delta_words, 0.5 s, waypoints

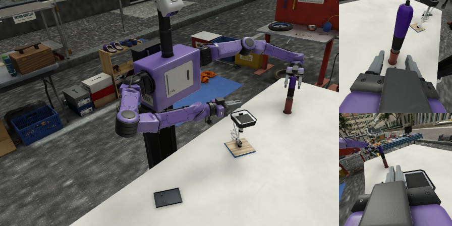R 262 693 1087, 95 7 29, 29 0 -96, 6. L 653 796 1407, -38 41 -83, -91 0 41, 60. Base. Camera 1700, -5 55 83, 100 9 0

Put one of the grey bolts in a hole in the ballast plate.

R right 2 down 7 near 2 tipaway 4 tipleft 1 close 6 L right 0 tipaway 0 B500500500
